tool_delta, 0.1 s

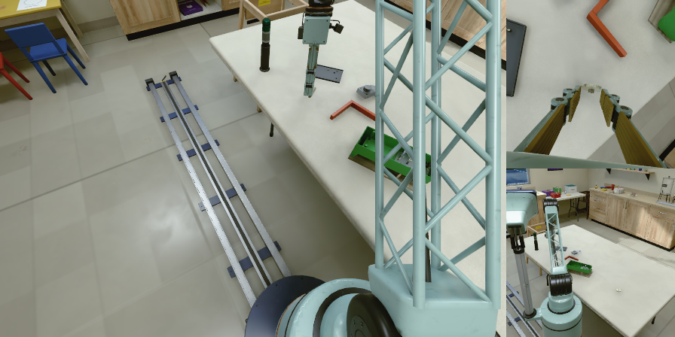R 223 605 787, 2 95 -31, -26 -29 -92, 45. Base. Head 2 57. Camera 664, 0 84 55, 100 0 0

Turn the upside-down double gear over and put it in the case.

R506496502506524522498 B500500500
